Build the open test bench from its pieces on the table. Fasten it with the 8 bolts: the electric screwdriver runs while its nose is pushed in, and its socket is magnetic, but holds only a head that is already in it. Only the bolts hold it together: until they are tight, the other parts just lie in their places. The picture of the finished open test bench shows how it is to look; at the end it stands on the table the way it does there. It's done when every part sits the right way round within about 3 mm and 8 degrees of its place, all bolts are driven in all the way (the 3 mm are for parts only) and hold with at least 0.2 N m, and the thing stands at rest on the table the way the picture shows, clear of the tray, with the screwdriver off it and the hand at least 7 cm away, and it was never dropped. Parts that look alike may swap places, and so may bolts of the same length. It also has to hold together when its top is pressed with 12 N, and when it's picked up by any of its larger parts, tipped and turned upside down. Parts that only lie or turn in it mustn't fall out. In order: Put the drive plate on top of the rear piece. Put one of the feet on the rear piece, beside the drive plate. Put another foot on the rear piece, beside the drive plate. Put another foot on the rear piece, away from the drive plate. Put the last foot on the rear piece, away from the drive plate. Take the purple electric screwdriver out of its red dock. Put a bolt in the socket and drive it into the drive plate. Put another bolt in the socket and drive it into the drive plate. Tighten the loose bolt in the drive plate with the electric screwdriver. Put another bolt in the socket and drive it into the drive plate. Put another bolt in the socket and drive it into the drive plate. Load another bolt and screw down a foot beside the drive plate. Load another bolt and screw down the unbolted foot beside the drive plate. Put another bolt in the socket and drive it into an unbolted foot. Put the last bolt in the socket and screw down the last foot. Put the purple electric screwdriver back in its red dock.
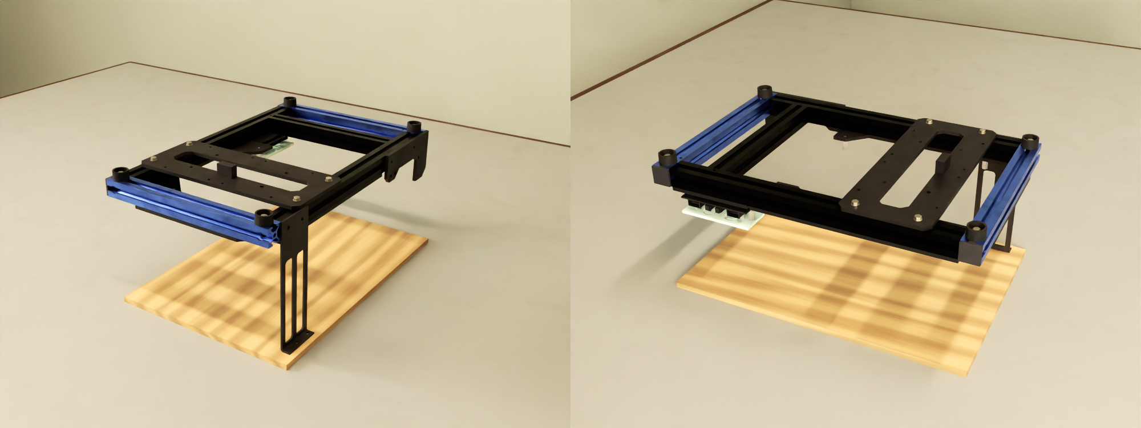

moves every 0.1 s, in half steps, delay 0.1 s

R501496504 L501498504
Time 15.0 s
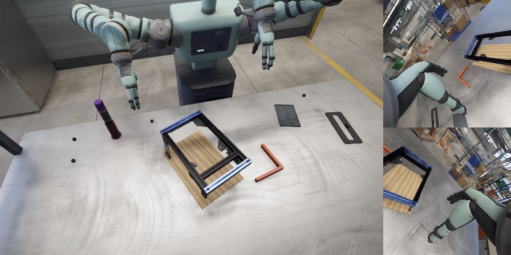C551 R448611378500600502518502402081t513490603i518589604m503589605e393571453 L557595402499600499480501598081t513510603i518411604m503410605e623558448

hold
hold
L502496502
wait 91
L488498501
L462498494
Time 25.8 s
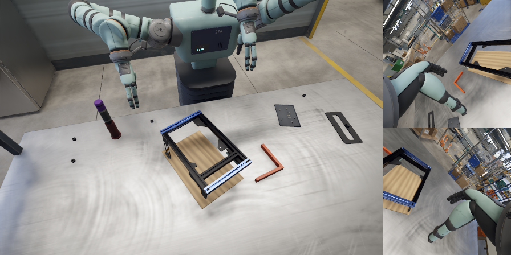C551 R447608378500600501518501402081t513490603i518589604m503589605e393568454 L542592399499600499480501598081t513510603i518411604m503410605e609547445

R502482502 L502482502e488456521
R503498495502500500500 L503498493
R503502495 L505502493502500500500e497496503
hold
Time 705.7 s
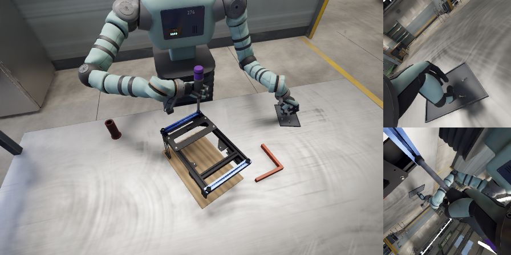C551 R515620386593518469528517594000t530554586i516529561m505528561e402608405 L613681412503599485401501489005t515473590i515448592m505464562e573652488

hold
Ri502509485
R498502502
Rt498504498
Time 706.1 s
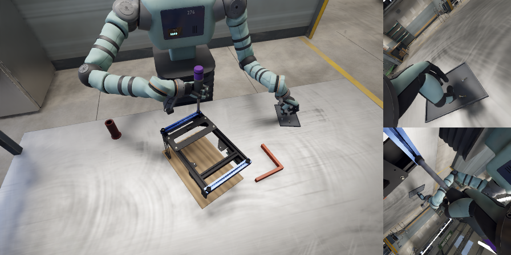C551 R515620386593518469528518594000t531554586i517529561m505528561e402608405 L613681412503599485401501489005t515473590i515448592m505464562e573652488

hold
hold
hold
hold
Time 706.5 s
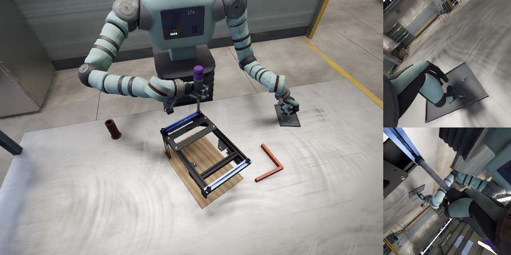C551 R515621386593518469528518594000t531555586i516529561m505528561e402608406 L613681412503599485401501489005t515473590i515448592m505464562e573652488

hold
Rt498504497m500511485
hold
hold
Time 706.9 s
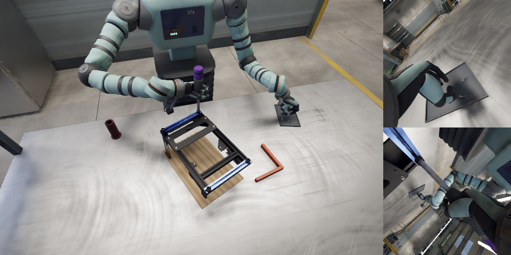C551 R515621386593518469528518594000t531555585i516529561m504527561e402608406 L613681412503599485401501489005t515473590i515448592m505464562e573652488

R498494500
R498476500
R498468502
R498476502
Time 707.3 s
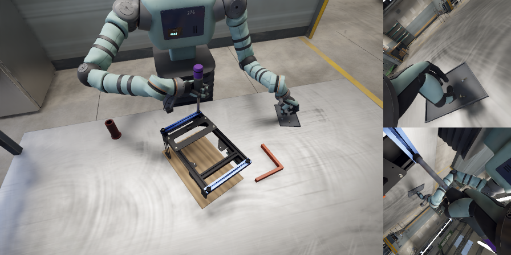C551 R514618386593518469528517594000t531555585i516529561m505527561e401607405 L613681412503599485401501489005t515473590i515448592m505464562e573652488

hold
hold
hold
hold
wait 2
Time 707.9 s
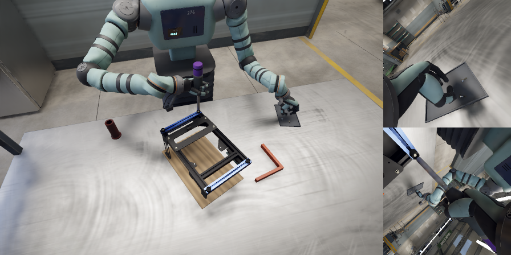C551 R514616386594517469528517594000t531555585i516529561m505527561e401606405 L613681412503599485401501489005t515473590i515448592m505464562e573652488

Rt497504499
hold
hold
hold
hold
hold
Rt498504497
hold
hold
hold
hold
hold
hold
hold
Ri501509484
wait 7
Ri502509485
Rt498503498
hold
hold
hold
hold
Rt498503499
hold
hold
hold
hold
Rm500511484
hold
hold
hold
hold
Rm500512485
hold
Rt498504498i503509485
hold
hold
hold
hold
Rt498504497
Ri502509484
hold
hold
hold
hold
hold
hold
Ri501509485
hold
hold
Rt497503499
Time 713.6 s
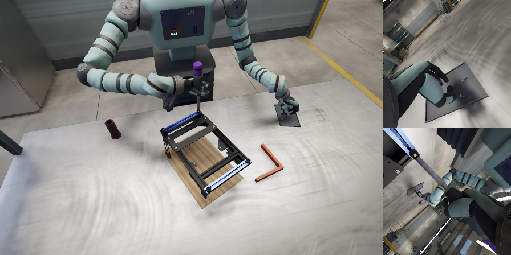C551 R514616386594517469528517594000t530555585i516529561m505527561e401606405 L613681412503599485401501489005t515473590i515448592m505464562e573652488

hold
hold
hold
hold
Ri502509485
Rm500512486
hold
hold
hold
hold
hold
hold
hold
hold
Rm500512485
hold
hold
hold
hold
hold
hold
Rt498504498
Ri503509485
hold
hold
Ri502509485
Rt498504497
hold
hold
hold
hold
hold
hold
Rt498503499
hold
hold
hold
hold
hold
hold
hold
hold
hold
Ri501509485
hold
hold
hold
Ri502509485
hold
hold
hold
hold
hold
hold
hold
hold
hold
hold
hold
Rm500511484
hold
hold
hold
hold
hold
hold
Rt498504498m500512485
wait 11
Rt497504497
hold
hold
hold
hold
hold
hold
Rt498503499
hold
hold
hold
Rm500512486
hold
hold
hold
hold
hold
hold
R498492502
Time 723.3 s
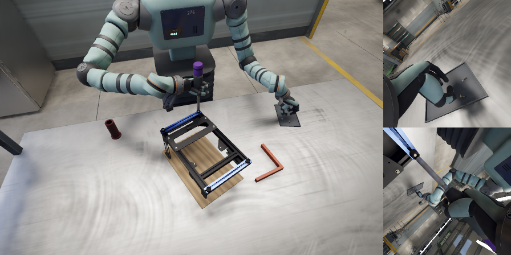C551 R514616386594517469528517594000t530555585i516529561m505528561e401606405 L613681412503599485401501489005t515473590i515448592m505464562e573652488

R498466502
R498444502
R498458502i503509485
hold
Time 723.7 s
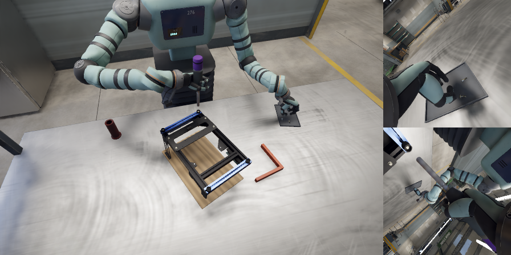C551 R514609386593517469528518594000t530555585i516529561m505528561e401603404 L613681412503599485401501489005t515473590i515448592m505464562e573652488

hold
Rt498503498i502509485
Rm499512485
B500503500
B499514500
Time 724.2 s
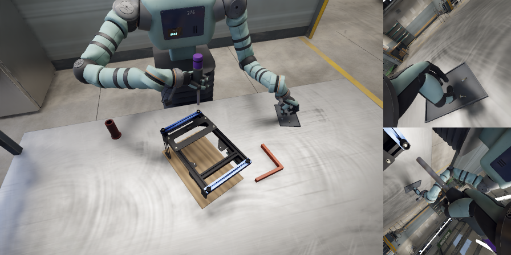C551 R514609386594517469528517594000t531555585i517529561m504528561e401602404 L613681412503599485401501489005t515473590i515448592m505464562e573652488

B499528500
B499536500
Rm500512485 B499533500
B499520500
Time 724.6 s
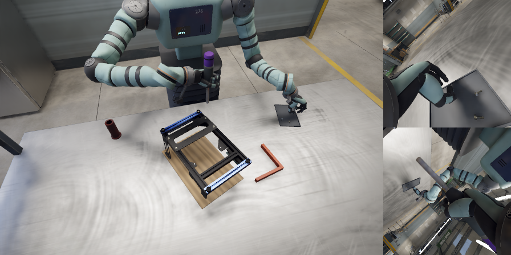C551 R527609389594517469528517594000t531555585i517529561m504528561e411602406 L625681415503599485401501488005t515473590i515448592m505464562e584652490

hold
hold
R479496499 L485488499
hold
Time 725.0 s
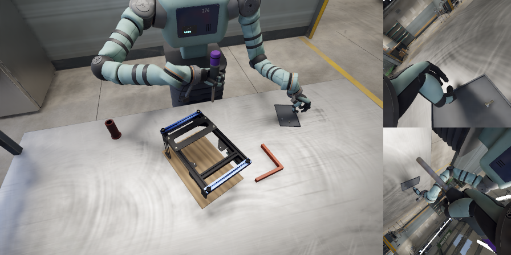C551 R528609389594516469529517594000t531555585i517529561m504528561e415602408 L627680416503599485401501489005t515473590i515448592m505464562e588652491

Rt498504498
hold
hold
Rm501512485
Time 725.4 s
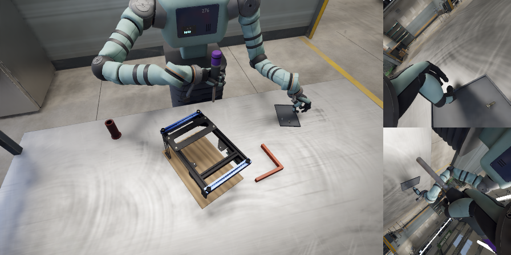C551 R530609390594517469528518594000t531555585i517529561m504528561e416602407 L629681416502599485401501488005t515473590i515448592m505464562e588652492

hold
Ri501509485
hold
hold
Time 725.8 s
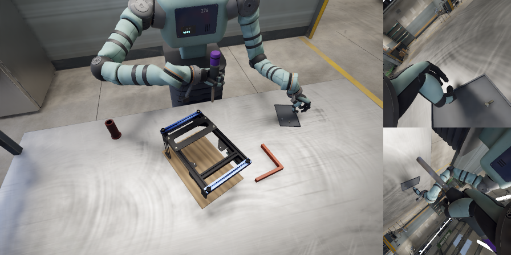C551 R529609390594516469528517594000t531555585i516529561m505528561e416602407 L628681416503599485401501489005t515473590i515448592m505464562e588652491

hold
hold
Rm499512485
hold
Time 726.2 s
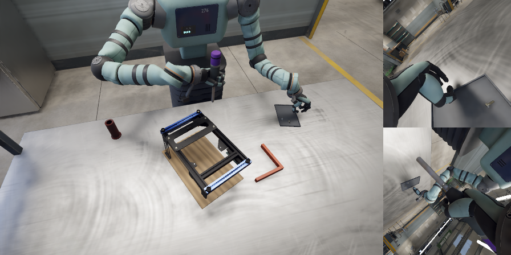C551 R529609390594517469528517594000t531555585i516529561m505528561e416602407 L628681416503599485401501489005t515473590i515448592m505464562e588652492

hold
hold
Ri502509485
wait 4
L498494500500504500500
Rm501511485 L498488498500514500500
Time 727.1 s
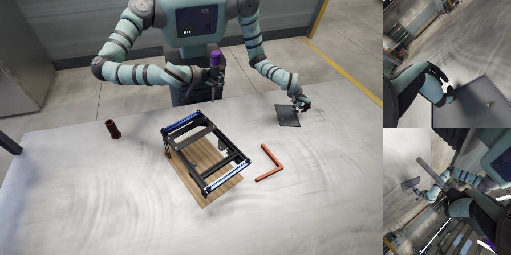C551 R529609390594517469528517594000t531555585i516529561m504528561e416602407 L628681416503599485401501489005t515473590i515448592m505464562e588652492

L495482497500526500500
L495476495500540500500
L494474493498552500500
L492478492498560500500e564466541
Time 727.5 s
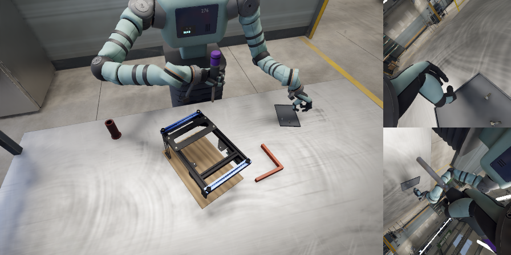C551 R529609390594517469528517594000t531555585i516529561m505528561e416602407 L627678415500599485400501508005t515473590i515448592m505464562e593651495

L490480490500564500500
L490484490500564502500
Rm500511484 L492486490498562502500
L489488488498562502500
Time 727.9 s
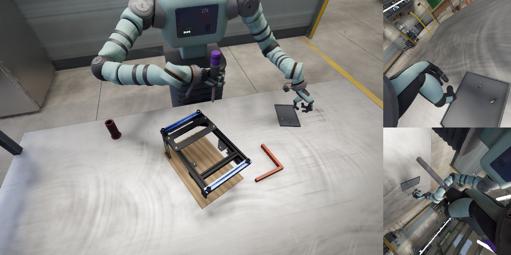C551 R529609390594517469528517594000t531555585i516529561m505527561e416602407 L625674413493599487418501557005t515473590i515448592m505464562e606643504

L490490490498564502500
Rm499512485 L492490490498564500500
L491492488498562500500
Rt498503499 L491494488500562502500
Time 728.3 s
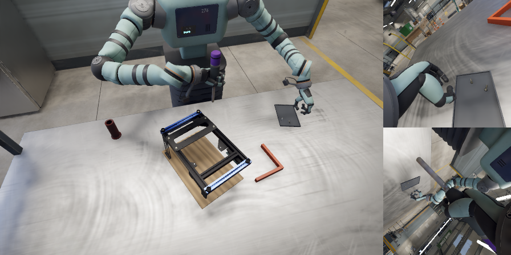C551 R529609390594517469528517594000t531555585i516529561m504527561e416602407 L623673410488599492453501588005t515473590i515448592m505464562e616633507

L492494490500562502500
L490494490498564502500
L489494488498564500500
Rm500512485 L491496488498562500500e504494456
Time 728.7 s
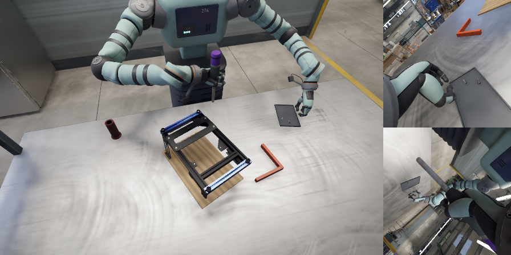C551 R529609390594517469528517594000t531555586i516529561m504527561e416602407 L622672408485599499499501600005t515473590i515448592m505464562e623625504

L489498488500562502500
L487498487500562502500
L487500489500562500500
Rt497504498 L489500488500562500500
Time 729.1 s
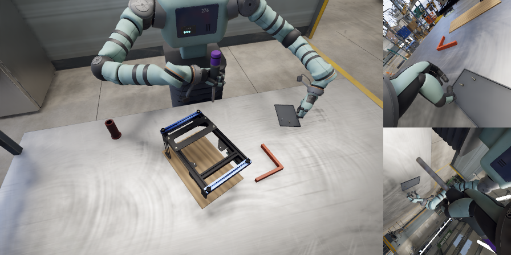C551 R529609390593517469528517594000t531555586i516529561m504527561e416602407 L620673405485599506545501589005t515473590i515448592m505464562e624623494

L489502488500562500500
L487504489500562498500
L485506489500562498500
Rt498504497m501512485 L487506489500562500500
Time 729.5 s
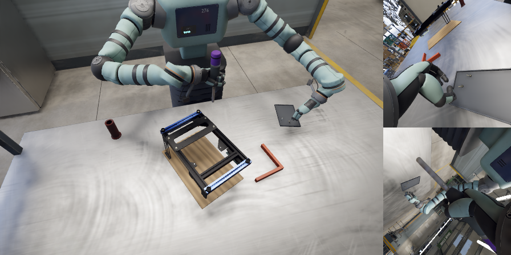C551 R529609390593517469528517594000t530555586i516529561m504527561e416602407 L618675402490599511581502558005t515473590i515448592m505464562e621622479

L488510490500560500500
L488516490500558498500
L490518492502548498500
L491516496502534498500
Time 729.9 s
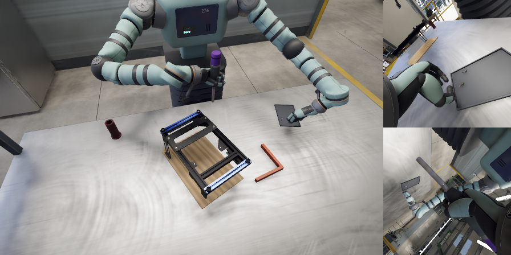C551 R529609390593517469528517594000t530555585i516529561m505527561e416602407 L616679399495599514599503517005t515473590i515448592m505464562e615620461

Rm500512485 L494510499502522498500
hold
hold
Ri503509486
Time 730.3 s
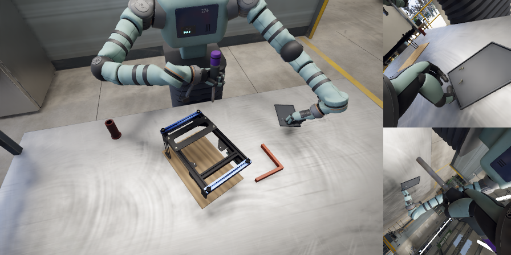C551 R529609390594517469528517594000t530555585i516529561m505527561e416602407 L615681398498599516600502503005t515473590i515448592m505464562e609618453

hold
Rm499512485
hold
Rt498503499i502509485
hold
hold
Rm500512486
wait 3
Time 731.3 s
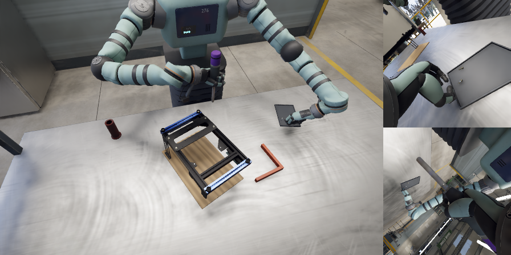C551 R529609390594517469528517594000t531555586i516529561m504528561e416602407 L616681398498599516600501503005t515473590i515448592m505464562e609618453

hold
Ri501509485
hold
hold
hold
Rm500512485
hold
Ri502509485
hold
hold
hold
Rt498504498
hold
hold
hold
hold
hold
hold
hold
hold
Rt497504497
hold
hold
hold
Rt498503498i502509484
hold
hold
hold
Rt498503499m500511484
hold
hold
hold
hold
hold
hold
hold
hold
hold
Rm500512485
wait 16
L497496505498498500500
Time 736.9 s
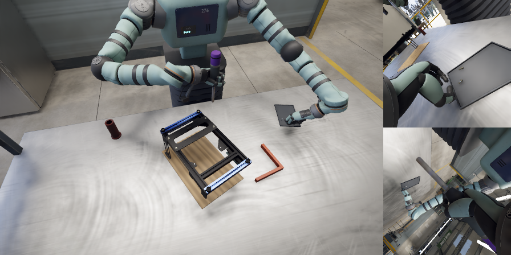C551 R529609390594517469528517594000t530555585i516529561m505527561e416602407 L616681398498599516600501503005t515473590i515448592m505464562e609618453

L497498507498496500500
L498502509500494500500
L498502511500494500500
Rm500512486 L498502511500492500500
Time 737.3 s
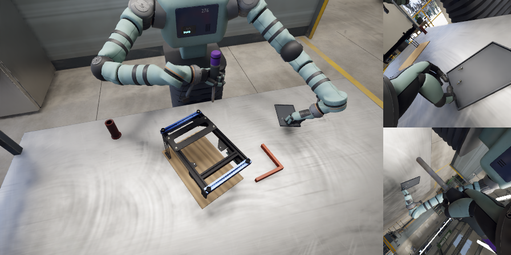C551 R529609390594517469528517594000t530555585i516529561m505527561e416602407 L616682399497599515600502507005t515473590i515448592m505464562e610619455

Ri502509485 L499502513500492500500
L499502513500492500500
Rt499504498 L499504513500492500500
L498504511500494500500
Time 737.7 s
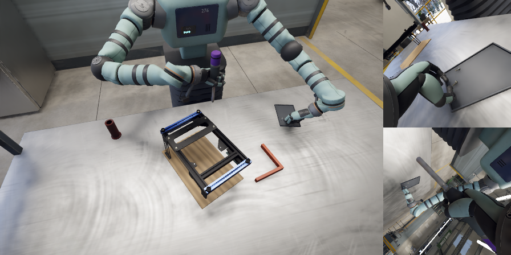C551 R529609390594517469528517594000t530555585i516529561m505528561e416602407 L616683401496599515599502513005t515473590i515448592m505464562e612621459

L498504509500494500500
L499504506
L499506506500498500500
L497506505
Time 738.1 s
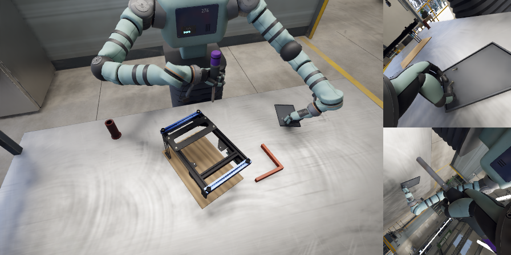C551 R529609390594517469528517594000t531555586i516529561m505528561e416602407 L616685402496599515599502516005t515473590i515448592m505464562e613622461

L497504503
hold
L498496502
Lt500501501
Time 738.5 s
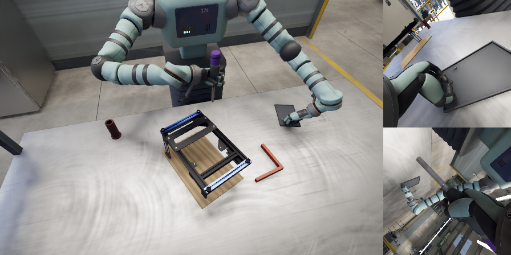C551 R529609390594517469528517594000t531555586i516529561m505528561e416602407 L616686402496599515599502517005t515473590i515448591m505464562e612622461

Rm500512485
hold
Rt498503498
Li499499501
hold
Rt497504498 Lt499501501
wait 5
Li500501500
L497500505t500498499i500503499
Rt498503498 L497502505t501495498i501505498m500500498
